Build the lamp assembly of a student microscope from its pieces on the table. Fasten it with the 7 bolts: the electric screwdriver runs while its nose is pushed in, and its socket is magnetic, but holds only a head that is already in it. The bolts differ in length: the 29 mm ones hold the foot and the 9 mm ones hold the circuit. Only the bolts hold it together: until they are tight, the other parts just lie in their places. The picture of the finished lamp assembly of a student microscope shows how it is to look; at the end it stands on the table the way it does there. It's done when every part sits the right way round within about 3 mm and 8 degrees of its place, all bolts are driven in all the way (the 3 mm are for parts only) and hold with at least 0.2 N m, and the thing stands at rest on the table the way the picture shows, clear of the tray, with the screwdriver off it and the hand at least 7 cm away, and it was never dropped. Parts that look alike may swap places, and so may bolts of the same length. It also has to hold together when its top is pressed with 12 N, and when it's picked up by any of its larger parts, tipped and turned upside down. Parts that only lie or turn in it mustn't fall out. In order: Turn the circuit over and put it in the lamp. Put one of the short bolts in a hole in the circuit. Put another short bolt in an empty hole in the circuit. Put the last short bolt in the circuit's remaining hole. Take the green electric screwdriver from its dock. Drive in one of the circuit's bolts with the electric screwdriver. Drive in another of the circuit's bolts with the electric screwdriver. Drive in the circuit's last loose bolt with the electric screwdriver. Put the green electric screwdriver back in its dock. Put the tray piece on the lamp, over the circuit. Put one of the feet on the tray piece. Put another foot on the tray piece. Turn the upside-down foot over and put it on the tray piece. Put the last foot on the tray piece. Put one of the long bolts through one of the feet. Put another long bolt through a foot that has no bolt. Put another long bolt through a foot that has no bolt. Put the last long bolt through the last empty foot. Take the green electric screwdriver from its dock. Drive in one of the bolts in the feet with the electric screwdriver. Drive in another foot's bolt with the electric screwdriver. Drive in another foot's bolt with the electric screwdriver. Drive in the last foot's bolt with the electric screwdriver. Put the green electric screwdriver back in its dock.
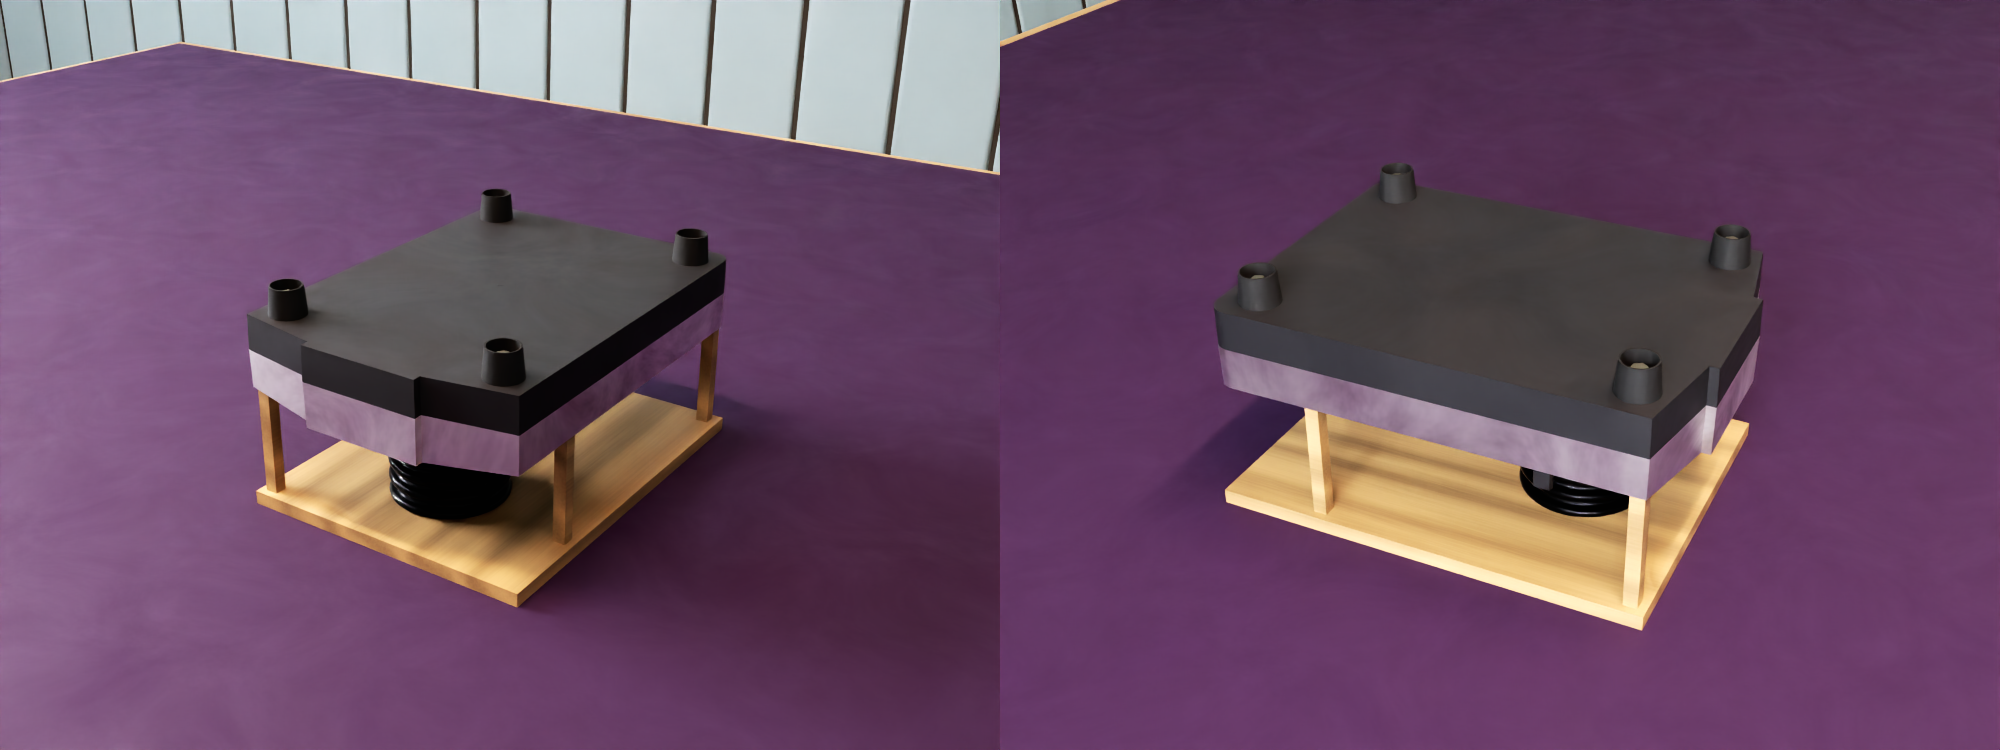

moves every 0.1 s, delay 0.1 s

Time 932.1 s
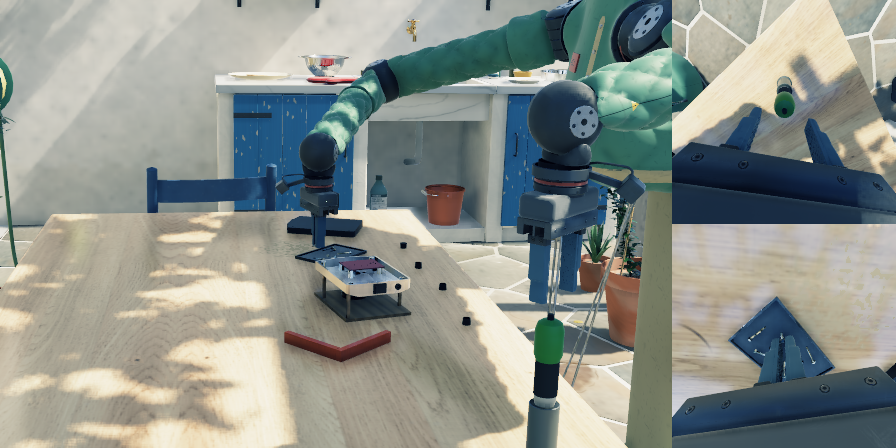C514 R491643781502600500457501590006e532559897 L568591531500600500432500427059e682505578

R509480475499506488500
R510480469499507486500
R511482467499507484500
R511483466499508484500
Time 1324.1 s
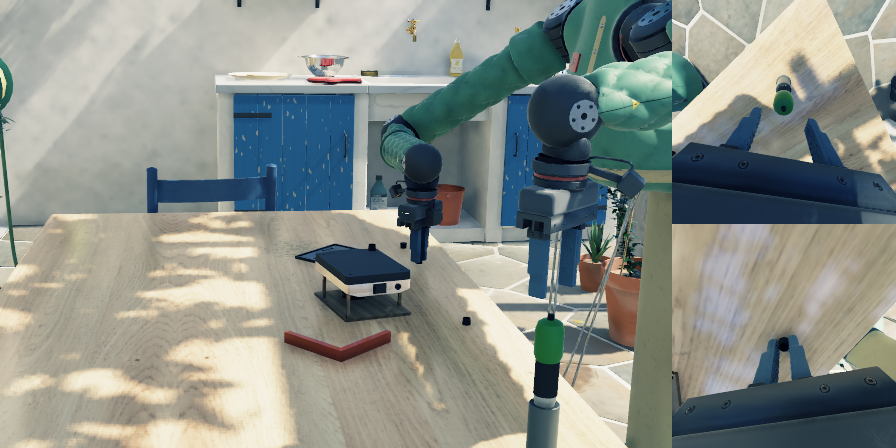C514 R547645762500600500563500578014e546594888 L567589530500600500432500427059e684511577

R493476492e487491486
R488471486
R482467480
R479467477
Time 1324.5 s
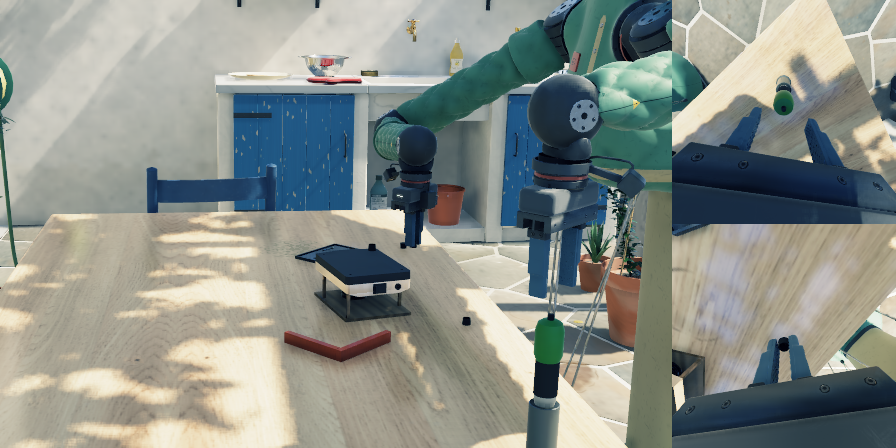C514 R542634757500600500563500578014e541590884 L568589530500600500432500427059e684511577

R475467474e478486468
R475472472
R473475470
R472478469
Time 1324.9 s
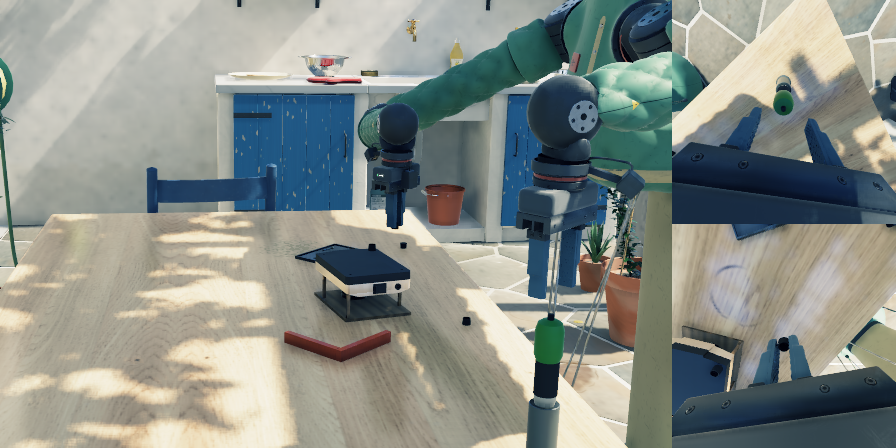C514 R531621745500600500563500578014e532585871 L567589530500600500432500427059e684511577

R471481468
R471484467e486487462
R470490468
R470494468
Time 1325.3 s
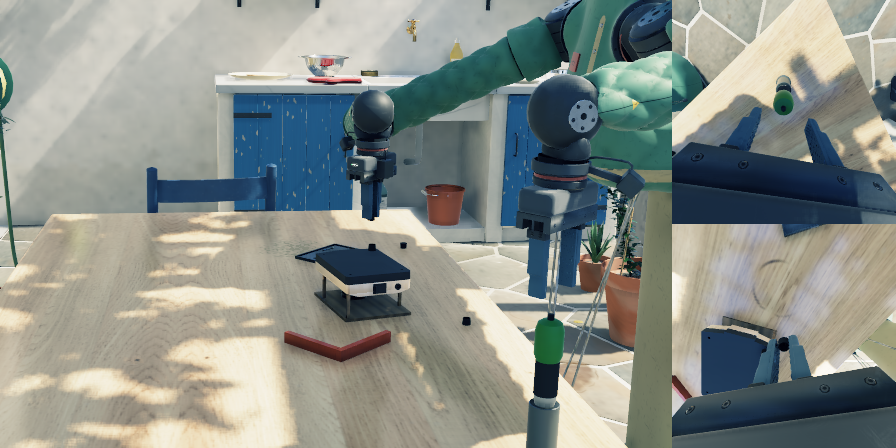C514 R517614730500600500563500578014e525580857 L567589530500600500432500427059e684511577

R471500468
R470506468
R472512470e496497464
R475514473
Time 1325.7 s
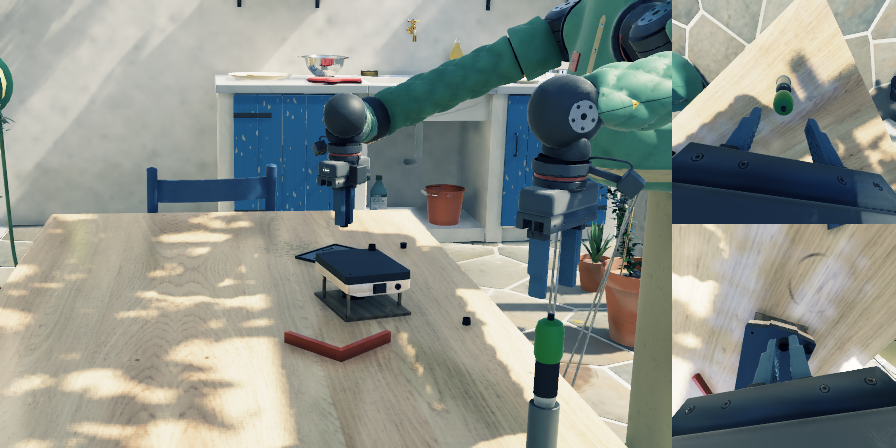C514 R503616716501600500563499578014e522577842 L567589530500600500432500427059e684511577

R481512481
R488509489
R495505495
R499501499
